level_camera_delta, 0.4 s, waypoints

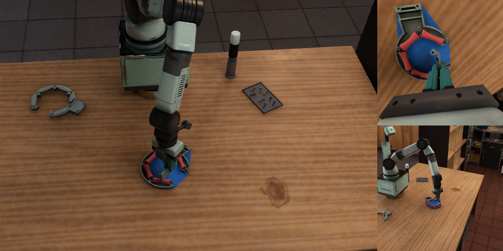R -10 1353 1014, 8 100 -4, 81 -9 -58, 8. Camera 1429, 3 75 66, 100 -4 0

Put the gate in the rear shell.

R546521497505506509492
